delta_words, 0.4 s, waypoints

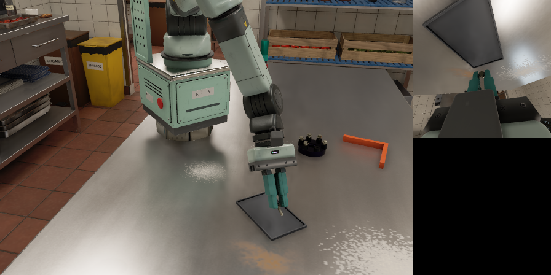R 156 495 648, 13 83 -55, 97 0 23, 13. Camera 1318, 0 46 89, 100 0 0

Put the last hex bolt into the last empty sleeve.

R right 56 up 15 away 97 tipaway 19 cw 16 tipleft 2 close 13
